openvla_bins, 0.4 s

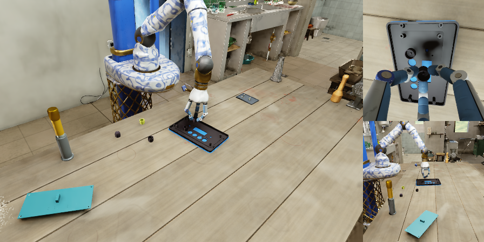R 65 -17 1103, -12 86 49, 94 -6 34, 20, tips 0 -18 146, 16 8 146, -16 9 146. Base. Camera 679, 4 -82 -57

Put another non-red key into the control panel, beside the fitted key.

114 140 112 127 127 129 10 128 128 128 128 128 128 128 128 128 128 128 128
